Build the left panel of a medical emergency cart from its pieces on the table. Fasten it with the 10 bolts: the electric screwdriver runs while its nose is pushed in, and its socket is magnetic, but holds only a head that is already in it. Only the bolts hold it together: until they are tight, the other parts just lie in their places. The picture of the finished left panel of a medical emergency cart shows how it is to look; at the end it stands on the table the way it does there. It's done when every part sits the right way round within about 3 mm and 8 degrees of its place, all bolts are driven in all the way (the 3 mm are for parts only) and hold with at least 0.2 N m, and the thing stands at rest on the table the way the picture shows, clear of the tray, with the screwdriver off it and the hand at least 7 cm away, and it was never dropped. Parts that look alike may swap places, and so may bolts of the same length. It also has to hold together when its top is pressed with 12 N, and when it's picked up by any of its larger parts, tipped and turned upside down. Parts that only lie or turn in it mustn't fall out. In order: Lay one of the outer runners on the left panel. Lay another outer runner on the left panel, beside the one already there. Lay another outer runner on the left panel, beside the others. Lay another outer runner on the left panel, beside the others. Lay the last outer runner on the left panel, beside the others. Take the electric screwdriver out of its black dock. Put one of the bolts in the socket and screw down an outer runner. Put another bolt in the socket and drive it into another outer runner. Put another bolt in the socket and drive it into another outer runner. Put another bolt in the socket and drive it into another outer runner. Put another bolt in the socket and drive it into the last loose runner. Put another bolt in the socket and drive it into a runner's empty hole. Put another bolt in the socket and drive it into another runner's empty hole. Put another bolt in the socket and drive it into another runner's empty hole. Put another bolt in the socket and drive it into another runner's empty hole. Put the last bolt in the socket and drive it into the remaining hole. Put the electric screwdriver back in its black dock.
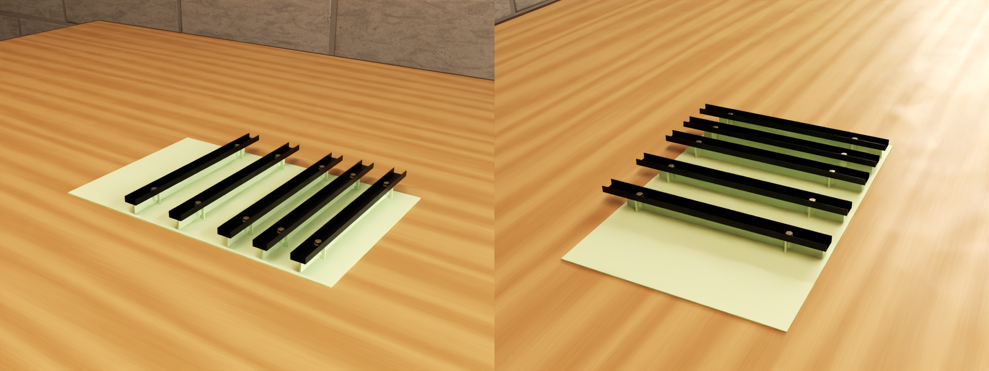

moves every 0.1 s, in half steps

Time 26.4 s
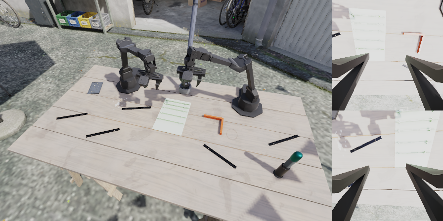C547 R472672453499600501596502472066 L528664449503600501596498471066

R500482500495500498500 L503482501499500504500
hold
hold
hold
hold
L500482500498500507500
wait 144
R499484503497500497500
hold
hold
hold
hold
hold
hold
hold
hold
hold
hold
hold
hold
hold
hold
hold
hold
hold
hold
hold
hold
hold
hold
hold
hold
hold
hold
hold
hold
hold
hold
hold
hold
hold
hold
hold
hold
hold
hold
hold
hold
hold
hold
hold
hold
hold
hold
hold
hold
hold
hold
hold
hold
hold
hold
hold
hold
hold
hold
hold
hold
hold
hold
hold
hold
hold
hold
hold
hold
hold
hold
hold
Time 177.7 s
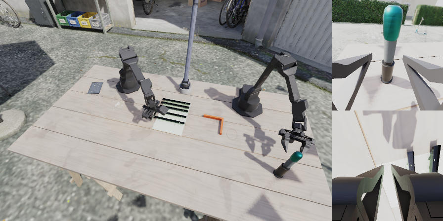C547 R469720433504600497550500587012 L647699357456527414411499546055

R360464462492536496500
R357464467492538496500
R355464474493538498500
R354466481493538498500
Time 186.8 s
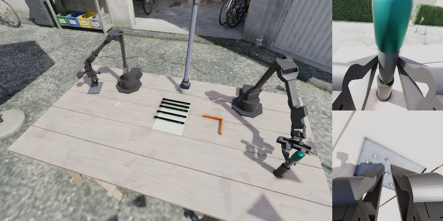C547 R344727537496600498550501413011 L640699346455528415411497546029

L499370490
L497352492
L494342494
L482342496486504496500
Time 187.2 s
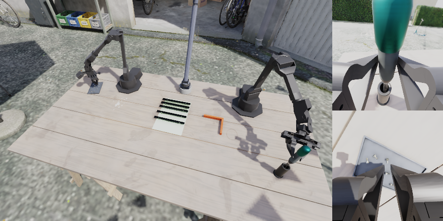C547 R344727537496600498550501413011 L640686346455527415411496545029

L466350495485506494500
L440366493485512494500
L412386490486518496500
L383414488489526498500
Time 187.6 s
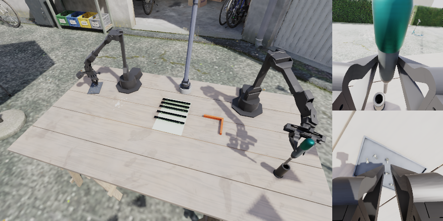C547 R344727537496600498549501413011 L634672345452527417413497549029

L364436488491530499500
L356446493492532501500
L353454498492534503500
L354452506492532503500
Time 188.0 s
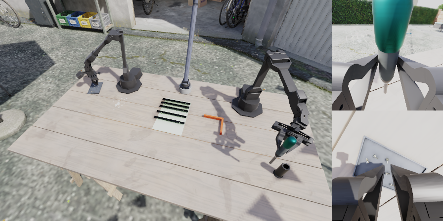C547 R344727537496600498549501413011 L612668344439527426423498563029

L353448515492532503500
L352444524492532503500
L354444530492532503500
L357446533492532503500
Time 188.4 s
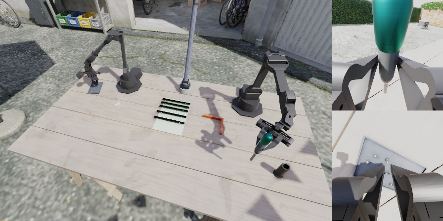C547 R344727537496600498549501413011 L589665348427527438435498576029

L361448538492532503500
L361450546492532503500
L362450554492530503500
L362448561493530505500
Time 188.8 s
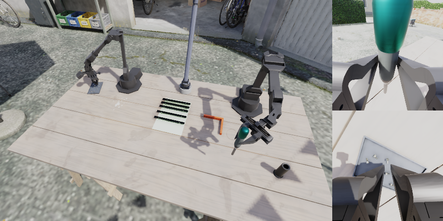C547 R344727538496600498549501413011 L568663355417528451449498586029

L364446564493530505500
L367444569491530505500
L370444577491530505500
L375444586494530506500
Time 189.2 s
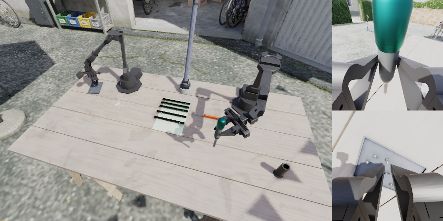C547 R344727538496600498549501413011 L547660366410527466464499593029

L377446591494528506500
L383446596494528506500
L389446600494528506500
L393446605494528506500
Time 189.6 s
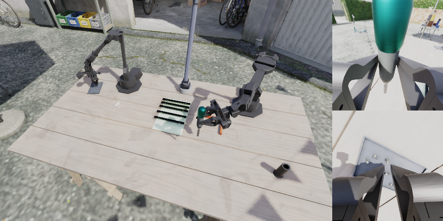C547 R344727538496600498549501413011 L528658380406527480479499598029

L398446609494528508500
L402446614494528508500
L405446618496528508500
L411446622496528508500
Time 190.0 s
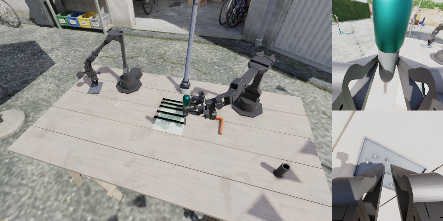C547 R344727538496600498549501413011 L513656398404527495495499600029

L417446622496526508500
L431446613494524508500
L444448600497520510500
L460450575497516510500
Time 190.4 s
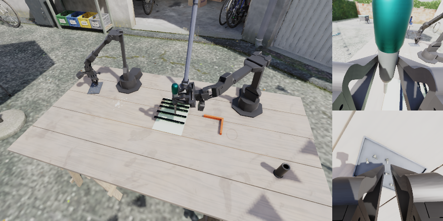C547 R344727538496600498549501413011 L501654417404527509509499600029

L473454552497510510500
L485456529
hold
hold
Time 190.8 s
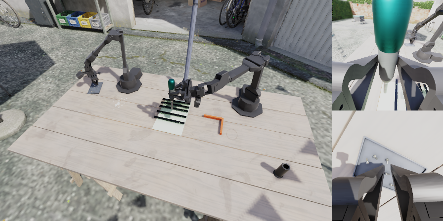C547 R344727538496600498549501413011 L498653423405527514514499599029

hold
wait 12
R496502501499504503500
R497510503499506503500
R499518503498510501500
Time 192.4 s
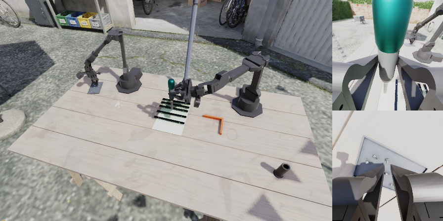C547 R344728538495600498549501413011 L498653423405527513514500599029

R499524504500512500500
R499524504
R499522504
R499516504
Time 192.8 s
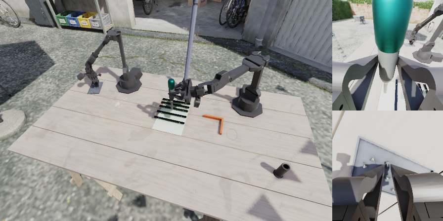C547 R344732538495600498545500411011 L498653423405527513514500599029

R499512504
hold
hold
R499502503
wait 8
R499502503499502503489
